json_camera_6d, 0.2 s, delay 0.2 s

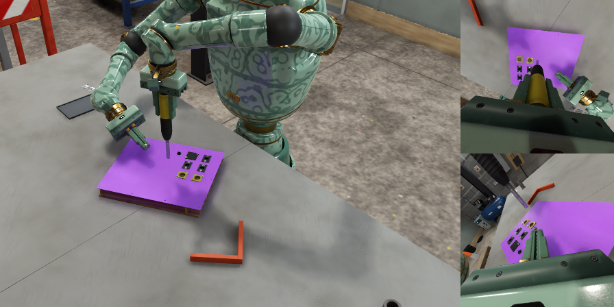R -255 -26 1425, 66 69 -30, -75 61 -25, 2. L -171 -110 1263, -3 78 63, -93 -26 27, 30. Base. Camera 972, 4 -78 -63
{"right": {"position": [-0.255, -0.026, 1.425], "rotation": [-0.013, -0.388, -0.921, -0.752, 0.612, -0.247], "gripper": 0.002}, "left": {"position": [-0.171, -0.110, 1.263], "rotation": [-0.377, 0.574, -0.727, -0.926, -0.260, 0.275], "gripper": 0.030}, "base": [0.000, 0.000, 0.000]}

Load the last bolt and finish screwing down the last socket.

{"right": {"position": [-0.212, 0.000, 1.395], "rotation": [0.170, -0.657, -0.735, -0.711, 0.434, -0.553], "gripper": 0.000}, "left": {"position": [-0.171, -0.111, 1.262], "rotation": [-0.377, 0.574, -0.727, -0.926, -0.260, 0.275], "gripper": 0.020}, "base": [0.000, 0.000, 0.000]}
